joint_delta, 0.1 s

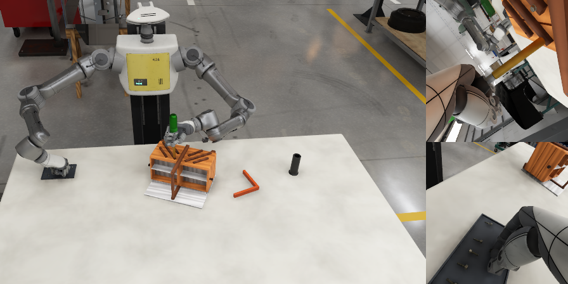R joints 33 66 -32 89 107 -90 -66, 531 -437 7, -20 -8 -98, -3 100 -8, 0, tips 19 45 123, 19 57 124, 7 47 75, -11 45 67. L joints 44 46 -36 94 -64 28 38, 710 63 274, 89 -44 -6, 45 89 5, 0, tips 22 -64 115, 21 -41 73, 6 -39 73, -10 -36 67. Torso joints 632. Base. Camera 2077 -5 1333, -78 15 -60, 15 99 5

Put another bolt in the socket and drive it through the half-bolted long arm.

R500499500499500500499500t500503499i500498499m500500500r500500500 L494495504499501501489500t502493494i501492488m500491489r499489492 B500500500
